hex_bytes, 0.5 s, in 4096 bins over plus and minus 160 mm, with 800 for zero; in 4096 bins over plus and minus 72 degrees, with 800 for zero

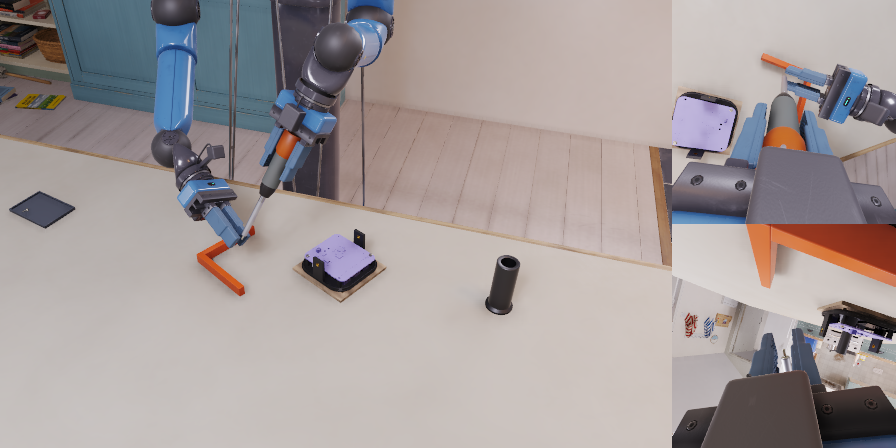R -179 727 872, 60 42 -68, 51 45 73, 18. L -98 589 895, -46 86 -21, -76 -25 60, 37. Base. Camera 807, 0 62 78, 100 0 0

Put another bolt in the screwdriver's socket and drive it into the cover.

73388E7BB79980C6F4DE381F6EF6D085378988EB6C800800800
